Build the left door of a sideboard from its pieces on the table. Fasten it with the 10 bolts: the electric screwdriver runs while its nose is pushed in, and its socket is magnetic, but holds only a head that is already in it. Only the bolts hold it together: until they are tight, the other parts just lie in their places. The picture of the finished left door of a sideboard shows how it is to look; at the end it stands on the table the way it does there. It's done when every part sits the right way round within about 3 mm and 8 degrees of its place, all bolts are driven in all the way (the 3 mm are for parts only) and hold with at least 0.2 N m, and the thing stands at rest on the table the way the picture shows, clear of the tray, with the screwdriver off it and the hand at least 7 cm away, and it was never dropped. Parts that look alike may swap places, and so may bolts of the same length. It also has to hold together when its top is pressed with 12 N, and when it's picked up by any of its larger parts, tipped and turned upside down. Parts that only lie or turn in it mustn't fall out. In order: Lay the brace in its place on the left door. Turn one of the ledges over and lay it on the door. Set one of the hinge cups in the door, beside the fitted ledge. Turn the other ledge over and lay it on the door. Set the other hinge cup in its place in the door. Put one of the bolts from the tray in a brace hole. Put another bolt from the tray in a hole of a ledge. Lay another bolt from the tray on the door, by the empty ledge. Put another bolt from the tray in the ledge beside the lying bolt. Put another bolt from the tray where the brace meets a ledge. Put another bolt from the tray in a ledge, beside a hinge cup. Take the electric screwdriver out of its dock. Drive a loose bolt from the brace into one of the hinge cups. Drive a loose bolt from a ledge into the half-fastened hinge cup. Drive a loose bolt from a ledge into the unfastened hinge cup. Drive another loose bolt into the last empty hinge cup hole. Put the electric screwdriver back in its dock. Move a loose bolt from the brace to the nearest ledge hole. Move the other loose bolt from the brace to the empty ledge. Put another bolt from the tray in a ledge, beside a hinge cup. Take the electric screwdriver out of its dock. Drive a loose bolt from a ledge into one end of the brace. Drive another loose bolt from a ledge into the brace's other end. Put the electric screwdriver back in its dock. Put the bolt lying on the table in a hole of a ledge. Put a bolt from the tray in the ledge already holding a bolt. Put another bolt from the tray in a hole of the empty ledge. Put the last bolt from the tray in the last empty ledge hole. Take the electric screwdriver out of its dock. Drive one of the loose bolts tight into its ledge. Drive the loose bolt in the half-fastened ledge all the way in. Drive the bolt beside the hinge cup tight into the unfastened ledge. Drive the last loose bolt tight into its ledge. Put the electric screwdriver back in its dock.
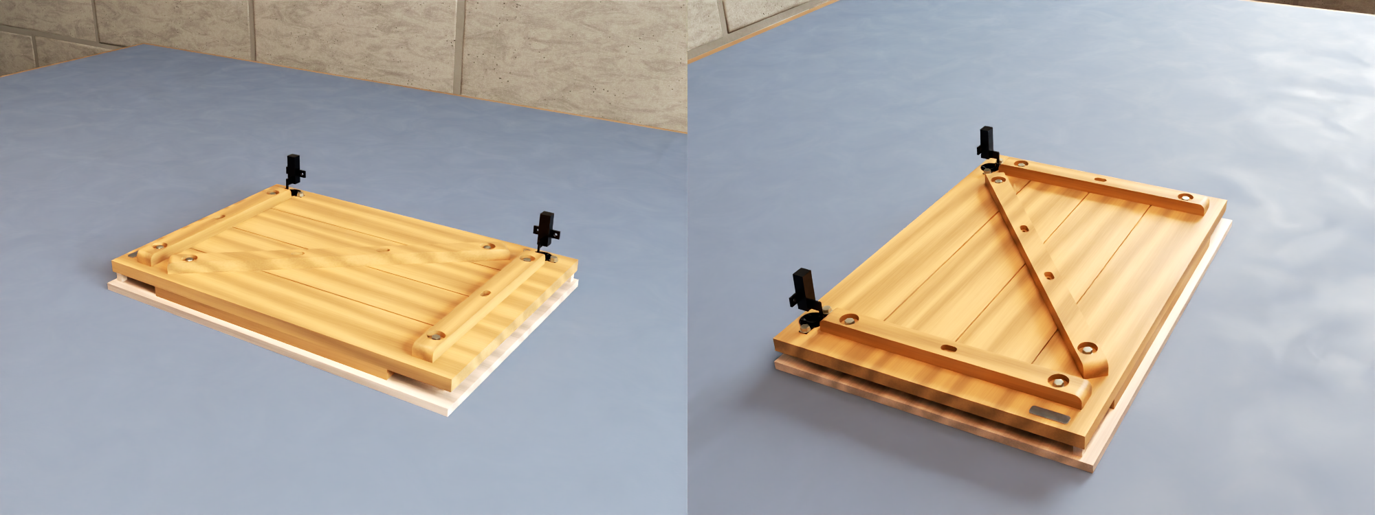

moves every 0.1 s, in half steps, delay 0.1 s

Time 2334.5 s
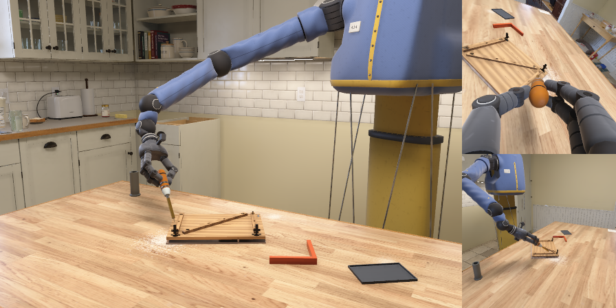C511 R440588606533560427423473443018t500475675i515518677m485513676e489484736

hold
hold
hold
hold
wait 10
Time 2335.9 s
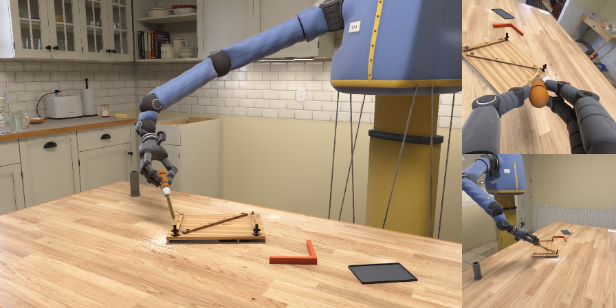C511 R440588606533560427423473443018t500475675i515518677m485513676e489484736

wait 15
Rm500495498
hold
hold
hold
hold
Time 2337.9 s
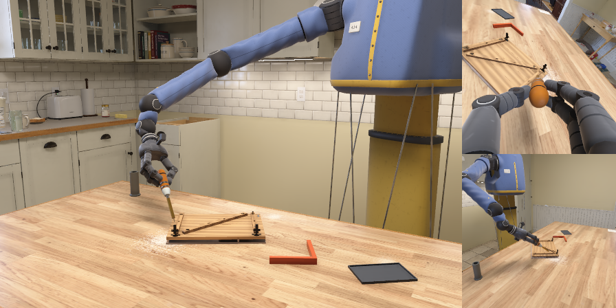C511 R440588606533560427423473443018t500475675i515518677m485513676e489484736

hold
hold
hold
hold
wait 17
